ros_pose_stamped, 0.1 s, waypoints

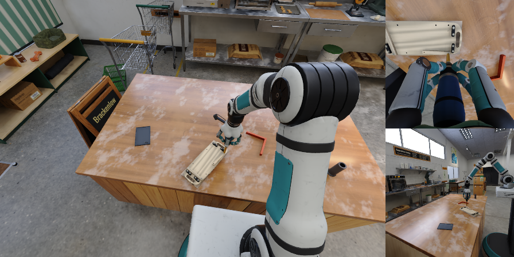R 543 86 163, 3 -1 -100, 6 -100 1, 28, tips 0 -26 146, 21 -8 145, 12 15 146, -12 17 146, -23 -7 146. Base. Camera 18 199 900, 61 9 -78, 15 -99 0
pose: {position: {x: 0.5429, y: 0.0857, z: 0.1631}, orientation: {x: 0.999, y: 0.028, z: 0.015, w: 0.006}}
gripper: {position: 0.0280}
thumb: {thumb_x: 0.0000, thumb_y: -0.0258, thumb_z: 0.1456}
index: {index_x: 0.0206, index_y: -0.0082, index_z: 0.1454}
middle: {middle_x: 0.0125, middle_y: 0.0151, middle_z: 0.1461}
ring: {ring_x: -0.0118, ring_y: 0.0170, ring_z: 0.1459}
little: {little_x: -0.0233, little_y: -0.0073, little_z: 0.1456}
base: {forward: 0.0000, left: 0.0000, turn_left: 0.000}

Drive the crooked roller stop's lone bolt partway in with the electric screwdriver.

pose: {position: {x: 0.5431, y: 0.0855, z: 0.1621}, orientation: {x: 0.999, y: 0.028, z: 0.017, w: 0.013}}
gripper: {position: 0.0141}
thumb: {thumb_x: -0.0020, thumb_y: 0.0053, thumb_z: 0.1247}
index: {index_x: -0.0155, index_y: 0.0032, index_z: 0.1164}
middle: {middle_x: -0.0086, middle_y: -0.0142, middle_z: 0.1191}
ring: {ring_x: 0.0096, ring_y: -0.0150, ring_z: 0.1168}
little: {little_x: 0.0187, little_y: 0.0007, little_z: 0.1116}
base: {forward: -0.0001, left: 0.0000, turn_left: 0.000}
